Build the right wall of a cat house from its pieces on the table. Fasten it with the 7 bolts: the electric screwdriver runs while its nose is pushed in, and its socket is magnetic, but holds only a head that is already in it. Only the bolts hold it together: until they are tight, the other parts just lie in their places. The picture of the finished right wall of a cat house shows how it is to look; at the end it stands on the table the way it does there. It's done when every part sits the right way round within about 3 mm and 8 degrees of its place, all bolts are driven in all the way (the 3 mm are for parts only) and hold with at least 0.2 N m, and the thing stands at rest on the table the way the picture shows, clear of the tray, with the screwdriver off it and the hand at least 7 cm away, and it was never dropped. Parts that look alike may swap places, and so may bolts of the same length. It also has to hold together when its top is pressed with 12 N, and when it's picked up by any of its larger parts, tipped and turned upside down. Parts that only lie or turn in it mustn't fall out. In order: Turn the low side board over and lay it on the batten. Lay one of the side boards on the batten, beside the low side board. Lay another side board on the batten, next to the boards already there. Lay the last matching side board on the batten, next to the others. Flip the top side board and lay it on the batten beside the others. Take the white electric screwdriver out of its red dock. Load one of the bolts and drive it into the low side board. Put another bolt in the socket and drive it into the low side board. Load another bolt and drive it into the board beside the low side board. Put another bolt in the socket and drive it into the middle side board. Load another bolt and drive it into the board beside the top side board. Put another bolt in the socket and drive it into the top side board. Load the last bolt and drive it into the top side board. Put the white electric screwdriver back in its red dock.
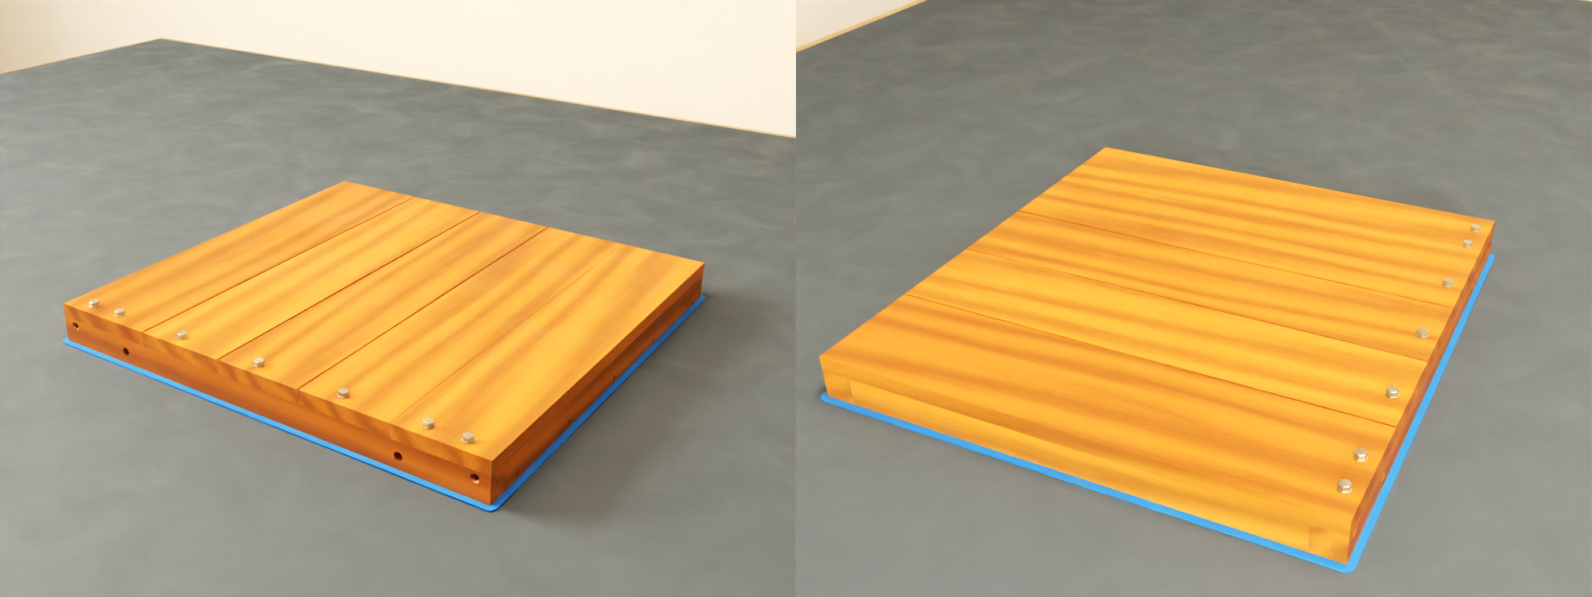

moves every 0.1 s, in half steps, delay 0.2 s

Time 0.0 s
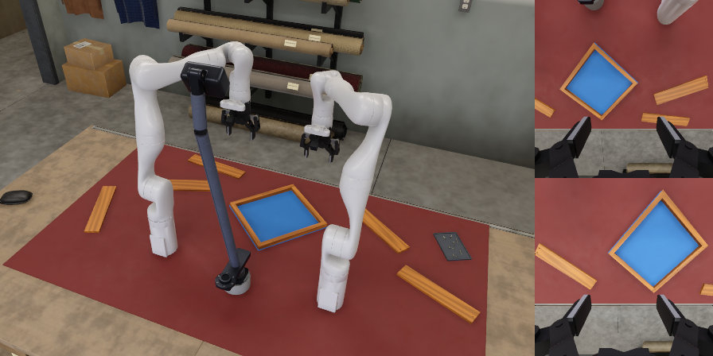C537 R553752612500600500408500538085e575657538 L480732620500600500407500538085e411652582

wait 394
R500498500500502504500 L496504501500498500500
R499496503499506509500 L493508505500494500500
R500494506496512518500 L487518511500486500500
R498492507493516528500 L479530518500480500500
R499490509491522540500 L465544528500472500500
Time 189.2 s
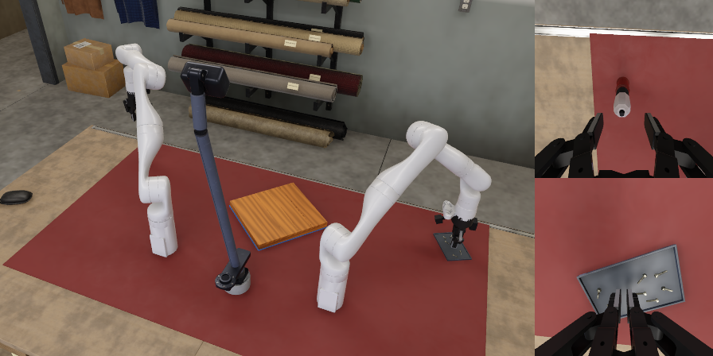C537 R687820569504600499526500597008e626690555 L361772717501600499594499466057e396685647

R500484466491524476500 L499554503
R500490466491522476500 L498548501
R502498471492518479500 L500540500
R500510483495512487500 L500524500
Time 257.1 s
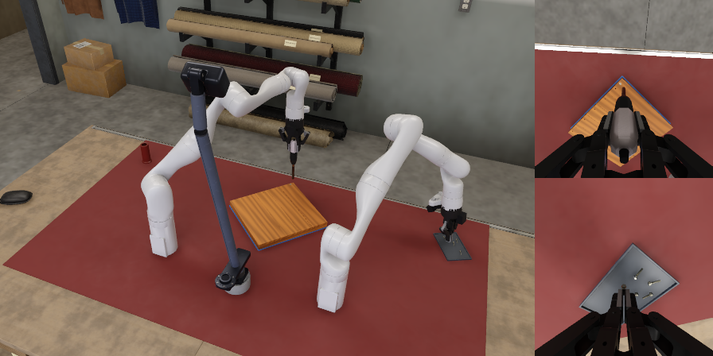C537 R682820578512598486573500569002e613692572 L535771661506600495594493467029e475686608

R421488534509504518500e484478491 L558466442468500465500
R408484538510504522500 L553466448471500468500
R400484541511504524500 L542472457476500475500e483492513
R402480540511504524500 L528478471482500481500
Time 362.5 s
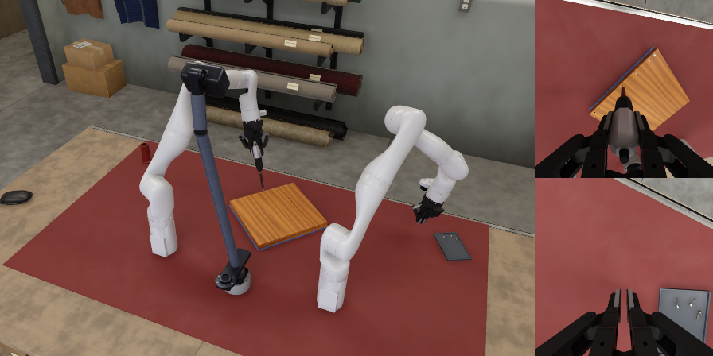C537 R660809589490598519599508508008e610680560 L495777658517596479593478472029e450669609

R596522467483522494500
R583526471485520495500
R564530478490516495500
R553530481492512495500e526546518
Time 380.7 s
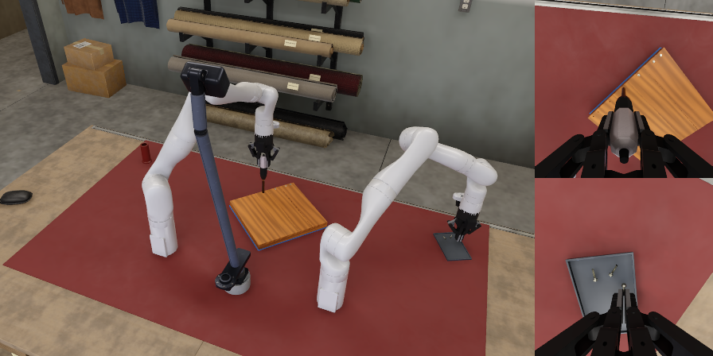C537 R694821578500600500600500497001e627702568 L502782649500600500595500469029e459668593

hold
L498512501
hold
hold
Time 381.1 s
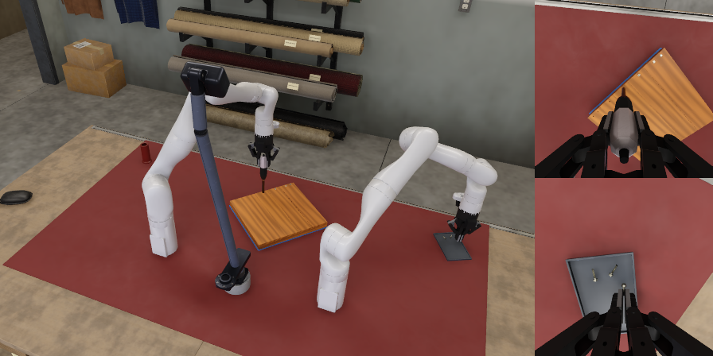C537 R694821578500600500600500497001e627702568 L502782649500600500595499470029e459668592

L499512498
hold
hold
hold
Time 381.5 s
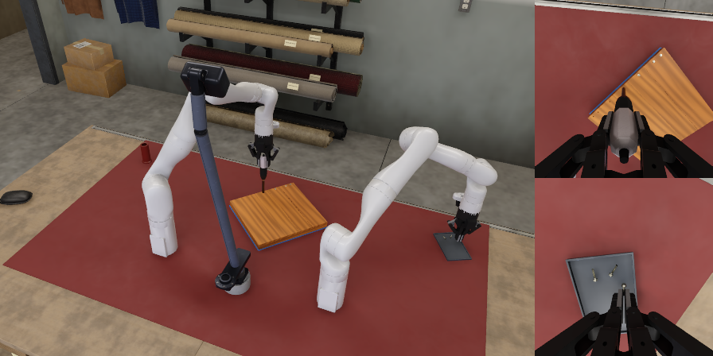C537 R694821578500600500600500497001e627702568 L502783649501600500595499469029e459668593

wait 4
L497510499
L497506499
L498498501
L499490498
L499478498
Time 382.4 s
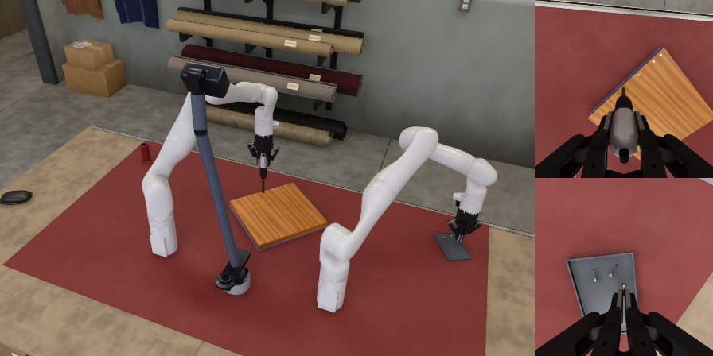C537 R694821578500600500600500497001e627702568 L502782649501600500595499469029e458667592

L497462499
L501454502
L500464500
L502474499
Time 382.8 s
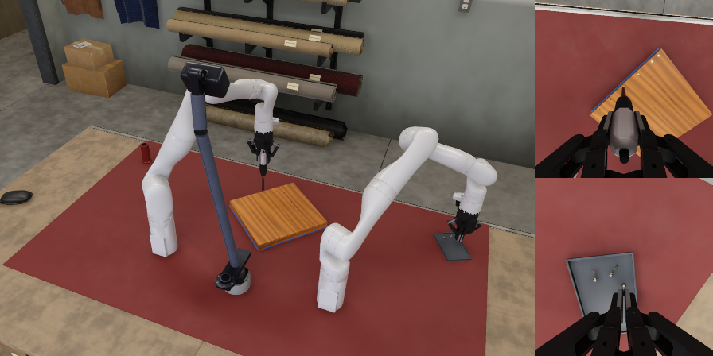C537 R694821578500600500600500497001e627702568 L502777649501600500595499469029e457666591

hold
hold
hold
hold
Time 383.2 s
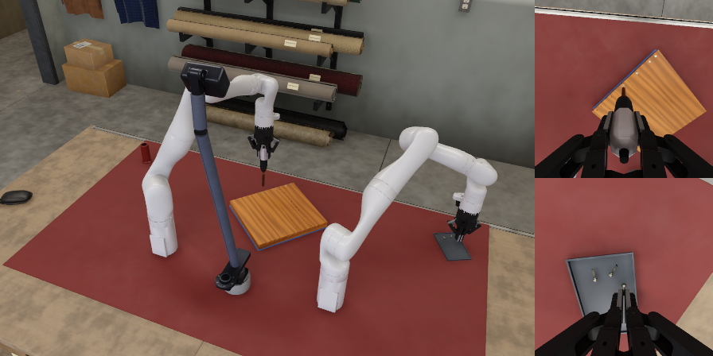C537 R694821578500600500600500497001e627702568 L502773649500600500595500469029e455665591

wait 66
R498500501 L500498500499500498500
R492498503501498502500 L504496494499500496500
R482496504501494504500 L513494489499500492500
R467494510502490506500 L526492478500500483500
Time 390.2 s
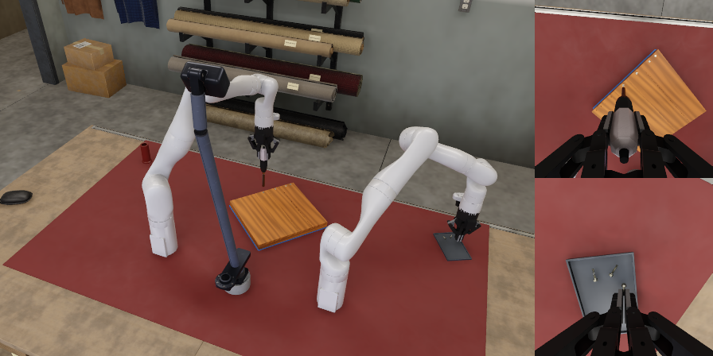C537 R694821578500600500600500497001e627702568 L502773648502600499595498469029e455665591

R452492515503486508500 L537492467500500477500
R436490522502480512500e477480506 L549490454499500468500
R424488524502476516500 L559488446499500462500
R412488528502474518500 L564486442499500456500
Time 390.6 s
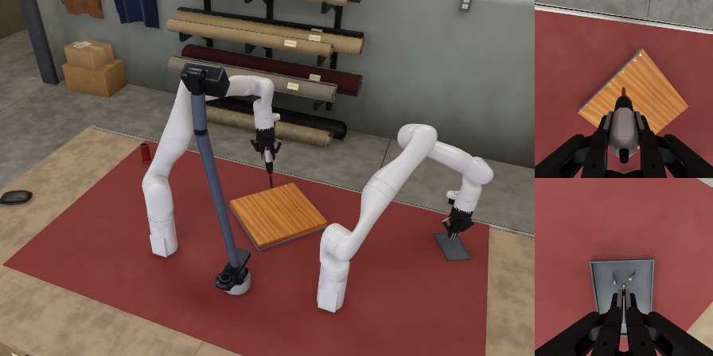C537 R686819581496600502600504505001e625699567 L508772643514599499594486469029e450663589

R412486528504474516500 L568486441498500454500
R410488529504474518500 L563484445497500456500
R413486530504474518500 L556484449498500460500
R411484531502472518500e477488508 L548486457499500464500
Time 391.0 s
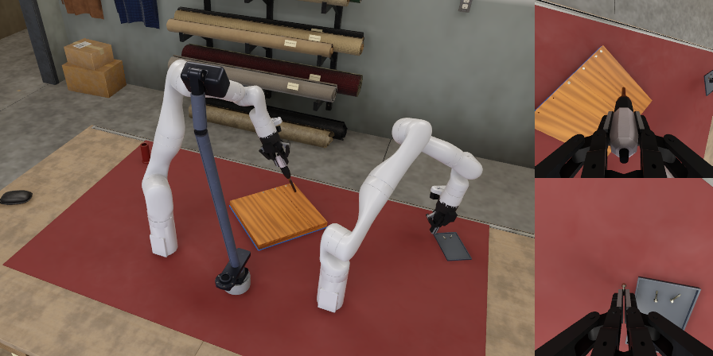C537 R668817586484599502596515524001e620694568 L522770631543590498586458470029e439658586

R405482533503472520500 L541488461500500470500e472496517
R399482537503470520500 L532490471498500477500
R399484533503470520500 L520492480498500484500
R400482535506470521500 L510496488498500490500
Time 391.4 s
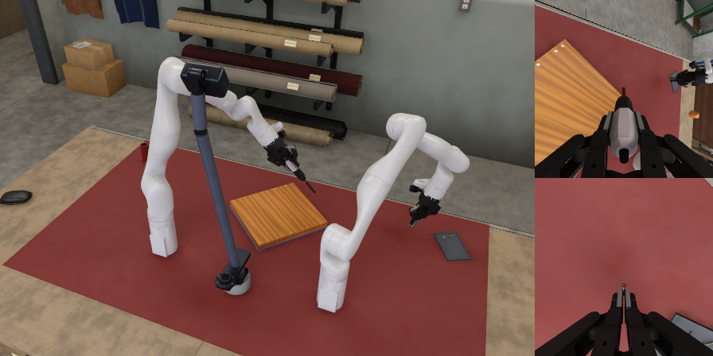C537 R649814593471596500586526543001e615691569 L532768622563578498574440470029e433656587

R402484536506470521500e480500516
R401484537505470519500 L502496499
R398486536503468520500
R401484532503468520500
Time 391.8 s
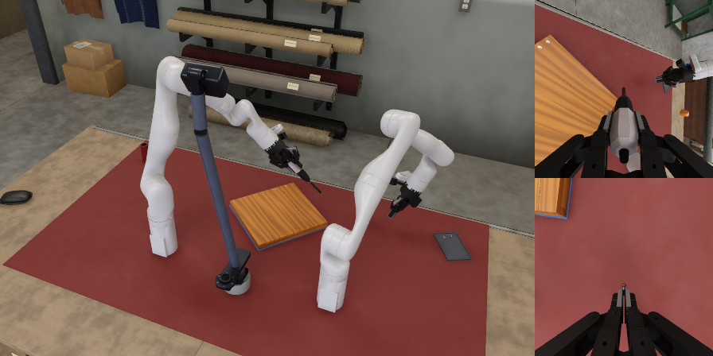C537 R625810602457590494567536564001e608689572 L534767620567574497570435471029e431656588

R401482532503470520500
R399480533503470520500
R398480531503470520500e474510527
R400482529505470519500 L500498500501500497500
